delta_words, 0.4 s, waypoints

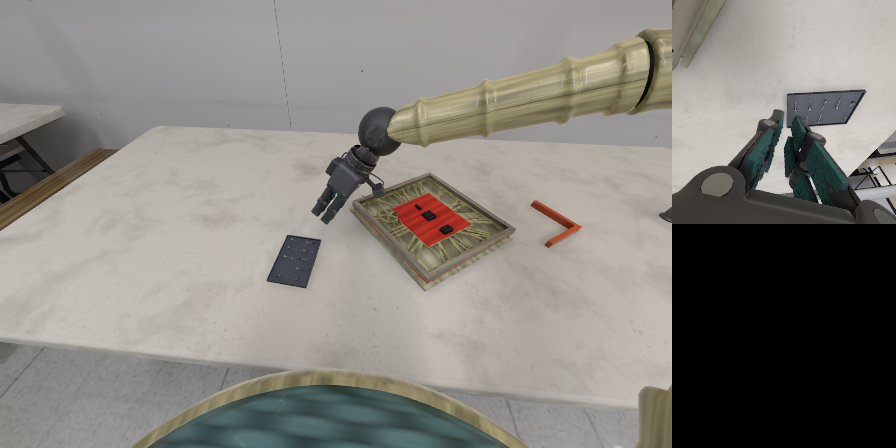R -27 406 460, -49 87 2, -43 -22 -87, 13. Base. Head 6 44. Camera 1264, 0 70 71, 100 0 0

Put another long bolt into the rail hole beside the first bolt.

R left 43 down 10 near 70 tipaway 18 ccw 10 tipleft 18 B500500500
